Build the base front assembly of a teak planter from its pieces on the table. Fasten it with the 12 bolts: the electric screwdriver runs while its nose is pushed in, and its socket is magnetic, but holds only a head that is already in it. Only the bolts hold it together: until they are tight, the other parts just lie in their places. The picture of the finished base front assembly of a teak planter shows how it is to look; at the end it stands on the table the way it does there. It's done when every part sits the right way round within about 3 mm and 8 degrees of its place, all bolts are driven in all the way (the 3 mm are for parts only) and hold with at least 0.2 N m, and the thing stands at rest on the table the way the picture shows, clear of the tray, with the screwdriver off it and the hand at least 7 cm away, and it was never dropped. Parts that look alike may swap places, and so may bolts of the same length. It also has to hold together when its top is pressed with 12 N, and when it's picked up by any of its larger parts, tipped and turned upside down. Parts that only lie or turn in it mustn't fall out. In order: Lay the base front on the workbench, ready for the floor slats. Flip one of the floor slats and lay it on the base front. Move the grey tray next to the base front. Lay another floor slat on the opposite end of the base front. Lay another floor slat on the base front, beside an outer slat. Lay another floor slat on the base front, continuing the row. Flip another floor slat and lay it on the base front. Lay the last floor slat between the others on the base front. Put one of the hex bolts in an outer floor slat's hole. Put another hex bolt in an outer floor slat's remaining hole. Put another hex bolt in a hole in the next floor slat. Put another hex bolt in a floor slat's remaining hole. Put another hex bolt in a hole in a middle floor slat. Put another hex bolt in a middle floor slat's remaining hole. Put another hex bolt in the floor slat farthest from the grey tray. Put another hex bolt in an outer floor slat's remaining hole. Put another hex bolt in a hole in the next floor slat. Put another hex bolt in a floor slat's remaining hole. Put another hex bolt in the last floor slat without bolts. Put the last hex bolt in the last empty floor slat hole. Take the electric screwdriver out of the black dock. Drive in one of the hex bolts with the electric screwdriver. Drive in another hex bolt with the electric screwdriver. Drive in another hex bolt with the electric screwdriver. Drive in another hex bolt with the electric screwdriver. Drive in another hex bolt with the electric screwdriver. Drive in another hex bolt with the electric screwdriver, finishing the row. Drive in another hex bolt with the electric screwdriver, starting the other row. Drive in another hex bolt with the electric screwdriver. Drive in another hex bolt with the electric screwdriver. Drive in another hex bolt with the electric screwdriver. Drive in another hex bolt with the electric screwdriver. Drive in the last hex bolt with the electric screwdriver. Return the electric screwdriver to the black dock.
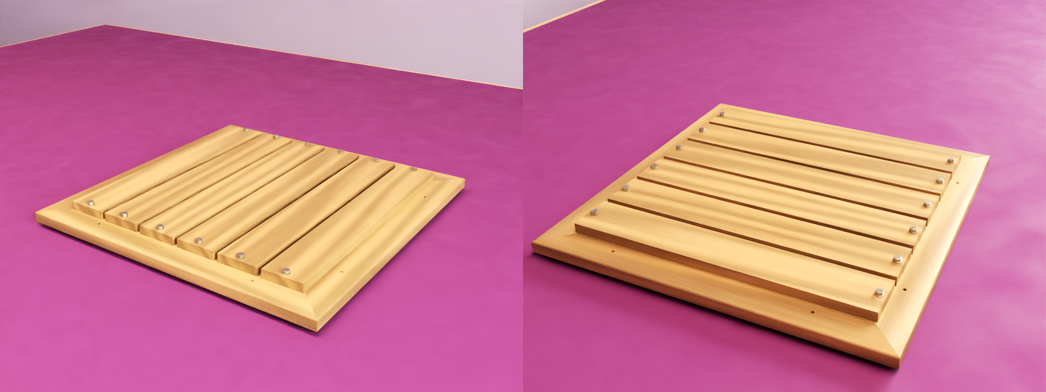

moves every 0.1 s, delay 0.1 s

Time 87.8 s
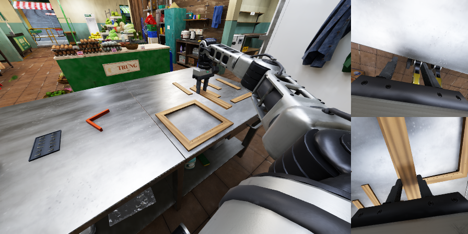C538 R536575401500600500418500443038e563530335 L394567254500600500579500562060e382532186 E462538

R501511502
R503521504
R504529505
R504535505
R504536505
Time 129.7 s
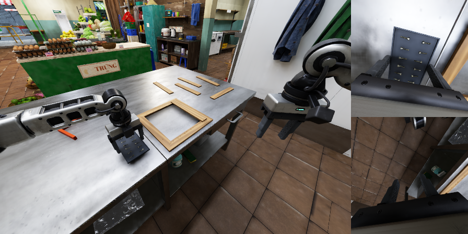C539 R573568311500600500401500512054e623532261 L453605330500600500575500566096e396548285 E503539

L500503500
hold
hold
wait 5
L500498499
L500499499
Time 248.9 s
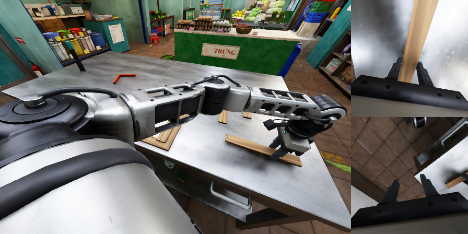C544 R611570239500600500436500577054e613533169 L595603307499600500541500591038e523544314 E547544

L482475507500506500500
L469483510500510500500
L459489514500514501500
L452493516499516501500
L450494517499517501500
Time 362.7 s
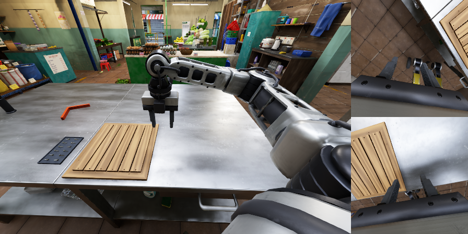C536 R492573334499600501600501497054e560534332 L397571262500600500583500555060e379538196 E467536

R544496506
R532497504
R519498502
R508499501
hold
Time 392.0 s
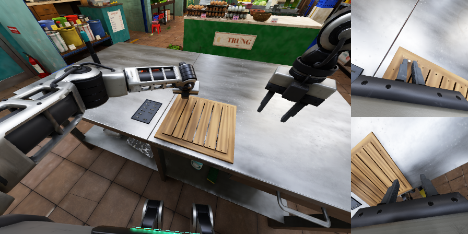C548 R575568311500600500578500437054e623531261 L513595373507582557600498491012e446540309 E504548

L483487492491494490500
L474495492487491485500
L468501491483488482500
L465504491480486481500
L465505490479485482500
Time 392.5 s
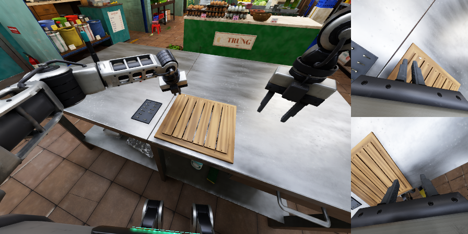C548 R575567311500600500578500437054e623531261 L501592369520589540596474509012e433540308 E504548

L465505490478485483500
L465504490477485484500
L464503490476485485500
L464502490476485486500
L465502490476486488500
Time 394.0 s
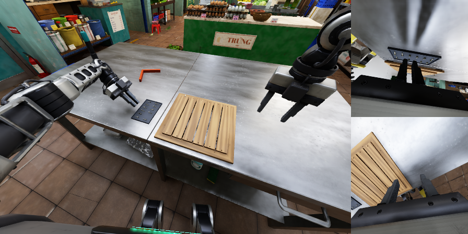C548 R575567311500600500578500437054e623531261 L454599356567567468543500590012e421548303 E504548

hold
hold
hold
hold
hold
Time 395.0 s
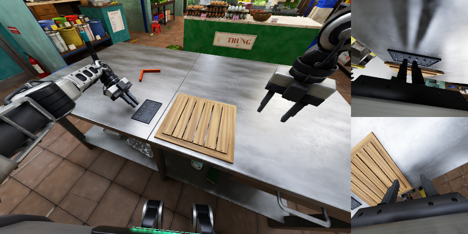C548 R575567311500600500578500437054e623531261 L453600356566568468543500590012e422548303 E504548

hold
hold
hold
hold
hold
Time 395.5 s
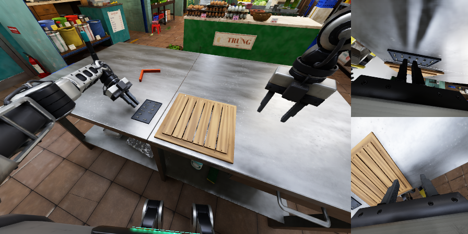C548 R575567311500600500578500437054e623531261 L453600356566568468543500590012e422548303 E504548

hold
hold
hold
hold
hold
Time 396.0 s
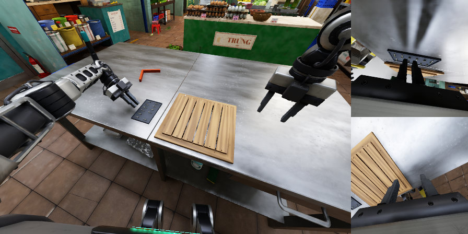C548 R575567311500600500578500437054e623531261 L453600356566568468543500590012e422548303 E504548

hold
hold
hold
hold
hold
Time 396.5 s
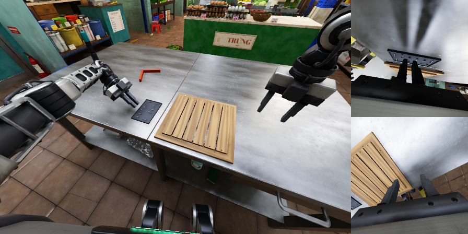C548 R575567311500600500578500437054e623531261 L453600356566568468543500590012e422548303 E504548

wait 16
L501501500
L503501499
L506502497
L510504495
L512506494
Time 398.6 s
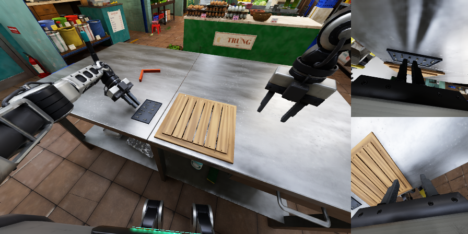C548 R575567311500600500578500437054e623531261 L455601356566568468543500590012e421549302 E504548

L512507495500499500500
L509507497
L505507498
L502505499
L500504499
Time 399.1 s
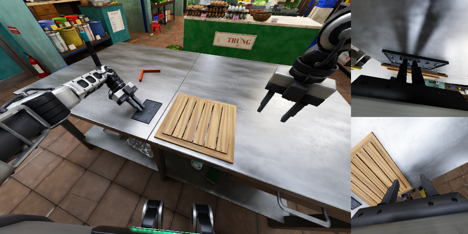C548 R575568311500600500578500437054e623531261 L460604354566568469542500591012e418553300 E504548

L500502500
hold
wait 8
L500502499500500500495
hold
hold
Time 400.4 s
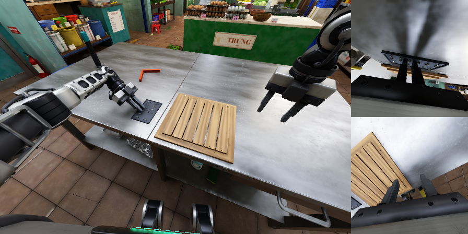C548 R575568311500600500578500437054e623531261 L460604354567568469542500591012e418553300 E504548

L500502500500500500497
hold
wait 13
L500499500
L500495500
L500486500
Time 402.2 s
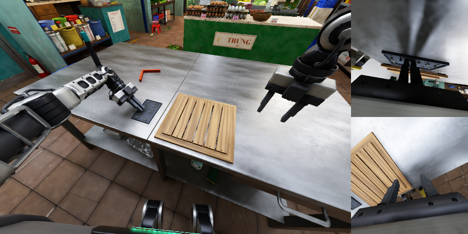C548 R575567311500600500578500437054e623531261 L460604354567568469542500591006e418553300 E504548

L501476499501501501500
L504475495506502503500
L509479490512504504500
L513488484517506507500
L518494480522508509500
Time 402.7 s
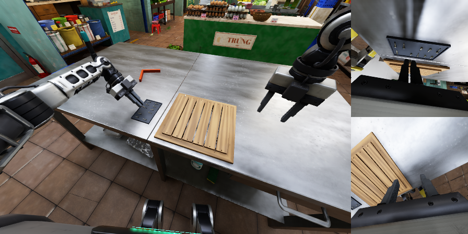C548 R575567311500600500578500437054e623531261 L463594351562574475546491588006e406549295 E504548

L520498477524510510500
L521499476525511512500e483498486
L522499476525512514500
L522498476525513514500
L522498476523513515500
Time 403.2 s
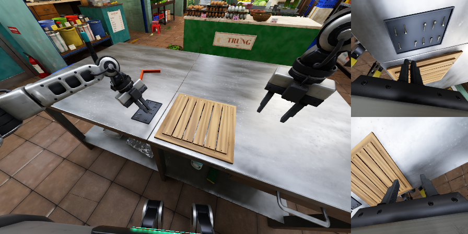C548 R575568311500600500578500437054e623531261 L473593339540591503566468568006e397548289 E504548

L522498475522513517500
L522497476522513518500
L521497476521513519500
L521496476520513521500
L521495476520512522500
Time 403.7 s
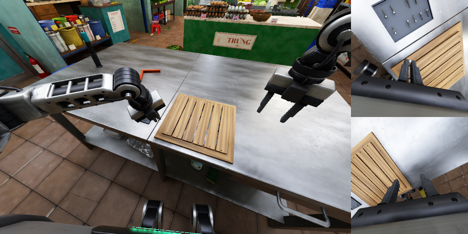C548 R575568311500600500578500437054e623531261 L485592325514593535589473536006e408546297 E504548

L518497478517510520500
L515502482513508516500e544490520
L510508488508506512500e534485515
L505513494504503507500e521487509
L501513498
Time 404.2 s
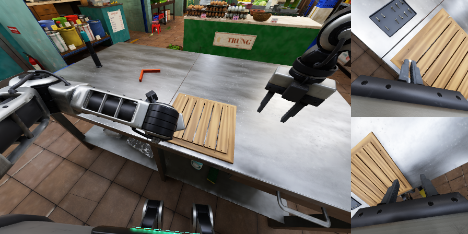C548 R575568311500600500578500437054e623531261 L492593316495582556598495517006e427541306 E504548

L500510499500500500500e503498501
hold
L501501500
L500501500
hold
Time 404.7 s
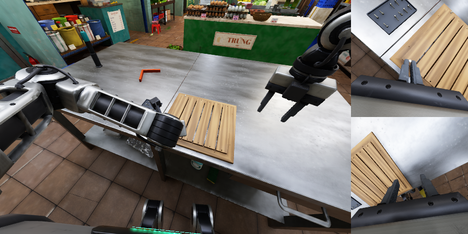C548 R575567311500600500578500437054e623531261 L493596316494582557599496517006e428540307 E504548

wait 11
L500501500
L500503500
L499505500
L499505501
L499504501
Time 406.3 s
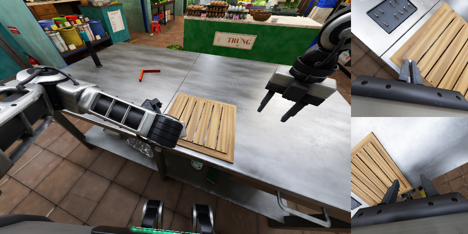C548 R575567311500600500578500437054e623531261 L492598316494582557599496517006e428541307 E504548

L500503500
L500503500
L500503500
hold
hold
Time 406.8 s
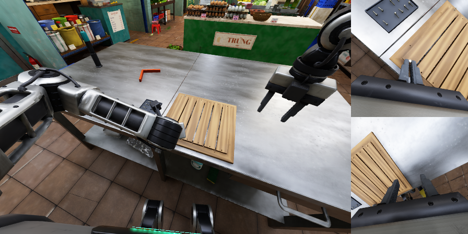C548 R575567311500600500578500437054e623531261 L492599316494582557599496517006e428542306 E504548

hold
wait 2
Le503493502
hold
L501500500500500500506
hold
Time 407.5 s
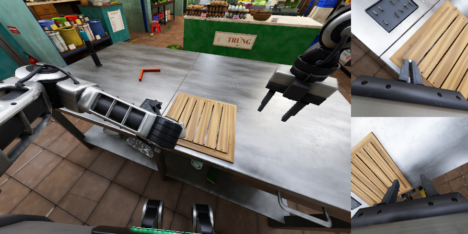C548 R575567311500600500578500437054e623531261 L492599316494582557599496517008e428539307 E504548

L500500500
hold
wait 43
L500497499
L500493499
L500487498
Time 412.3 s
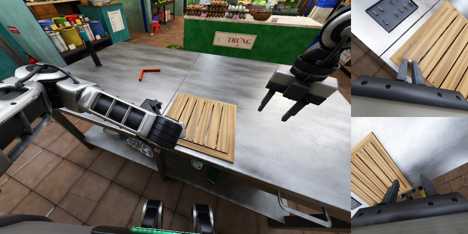C548 R575567311500600500578500437054e623531261 L492597316494582557599495517012e428539307 E504548

L498482499498499498500
L494484505494497492500
L489490512489494486500
L484498519485491482500
L482503523481489480500
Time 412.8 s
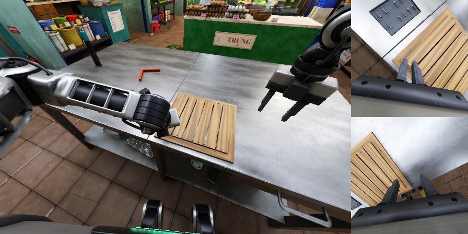C548 R575567311500600500578500437054e623531261 L488591320505590544595481526012e414536302 E504548

L481505525479488479500
L481504525478487480500
L481503526478487481500
L481502526477487482500
L480503526476487483500
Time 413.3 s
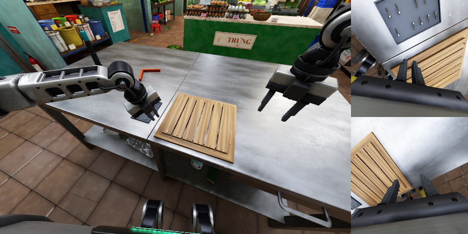C548 R575567311500600500578500437054e623531261 L478593334533594510575468558012e398539291 E504548

L481502526475488484500
L481502526474488485500
L481502525474489487500
L481502523475490489500
L483503521476491491500
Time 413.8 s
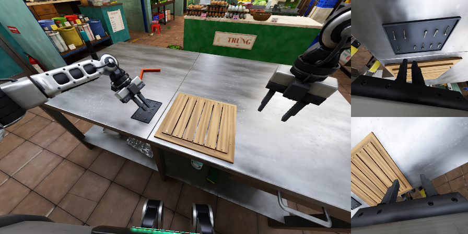C548 R575567311500600500578500437054e623531261 L468594347557579478553485584012e404544295 E504548

L487507518481493493500
L491513512487496495500
L495513507493498498500
L498510503497499500500
hold
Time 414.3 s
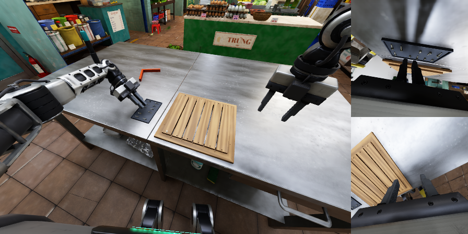C548 R575567311500600500578500437054e623531261 L464598353565568466546500589012e416548301 E504548

L500503500
hold
hold
hold
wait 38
L502500499
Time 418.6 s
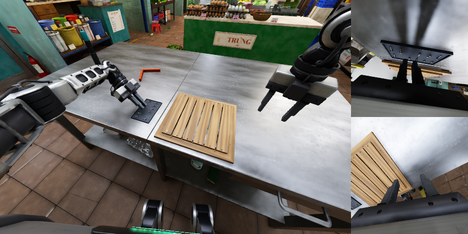C548 R575567311500600500578500437054e623531261 L463599353565568467546500589012e417548301 E504548

L506502497500499500500
L510504495
L512505494500499500500
L511506495500499500500
L508507496
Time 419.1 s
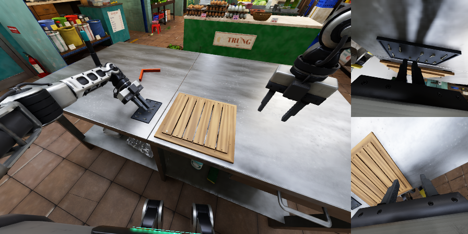C548 R575567311500600500578500437054e623531261 L468601351565568467545500589012e415549300 E504548

L505507498
L502506499
hold
L500502500
hold
